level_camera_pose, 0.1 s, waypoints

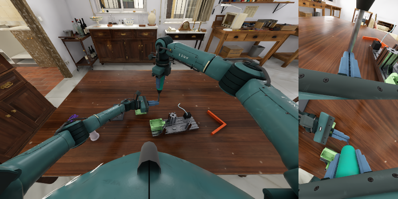R 63 346 468, -1 100 1, 59 0 81, 36. L 52 501 467, 95 15 26, 26 0 -97, 1. Base. Head 0 45. Camera 573, 0 71 71, 100 0 0
R516586367499600501559500581036 L513625367595515526526500403001 B500500500 E500500

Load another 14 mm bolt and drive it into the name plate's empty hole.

R516586367499600501548500588000 L513625367595515525526500403000 E501499
